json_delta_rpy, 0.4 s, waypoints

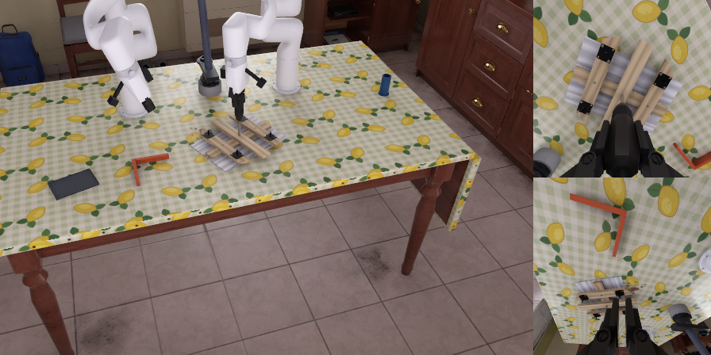R 399 -301 991, -8 31 -95, -97 -25 0, 8. L 395 17 955, 3 4 -100, 77 -64 -1, 31. Camera 1942 -414 1961, -72 25 -65, 31 95 3

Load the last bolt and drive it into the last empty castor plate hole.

{"right": {"position": {"x": -0.1, "y": -0.1, "z": 0.0}, "grip": 0.10}, "left": {"position": {"x": -2.1, "y": 2.0, "z": -8.2}, "rotation": {"roll": 0.0, "pitch": 0.1, "yaw": 0.1}, "grip": 0.00}}
